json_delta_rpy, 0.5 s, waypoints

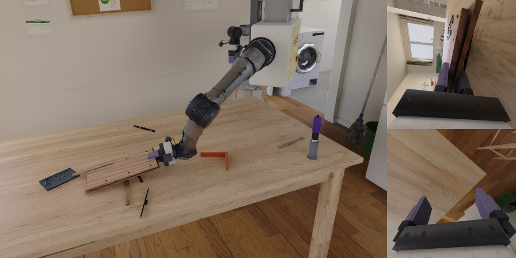R 330 -399 309, 0 0 -100, 0 -100 0, 94. L 433 521 63, 82 54 -17, -15 -9 -99, 16. Base. Camera -252 1504 763, 39 -82 -43, -91 -41 -4

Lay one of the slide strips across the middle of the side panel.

{"right": {"position": {"x": -1.3, "y": -1.0, "z": 0.0}, "rotation": {"roll": 0.1, "pitch": 0.0, "yaw": 0.0}}, "left": {"position": {"x": -11.4, "y": -10.3, "z": -1.3}, "rotation": {"roll": 0.4, "pitch": -0.5, "yaw": -1.3}, "grip": 0.01}}
